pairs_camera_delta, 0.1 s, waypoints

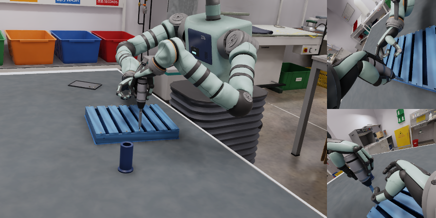R -106 -37 1289, 51 68 -53, -80 14 -59, 29, tips 13 11 91, 13 67 91, 5 37 63. L -76 -47 1246, -10 93 37, 92 23 -33, 26, tips 13 -19 104, 20 -57 105, 6 -58 105. Base. Camera 567, 9 -93 -35

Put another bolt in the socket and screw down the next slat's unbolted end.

R: position x=+0 y=+0 z=+0 rotation rx=+0.3 ry=-0.4 rz=-0.1 thumb thumb_x=+0 thumb_y=+0 thumb_z=+1 index index_x=+0 index_y=+0 index_z=+0 middle middle_x=+0 middle_y=+0 middle_z=+0 | L: position x=-1 y=+4 z=+1 rotation rx=+0.5 ry=-0.5 rz=-0.3 grip=-15 thumb thumb_x=+2 thumb_y=-26 thumb_z=-9 index index_x=-2 index_y=+14 index_z=-4 middle middle_x=-1 middle_y=+12 middle_z=-4 | base forward=+0 left=+1 turn_left=+0.0
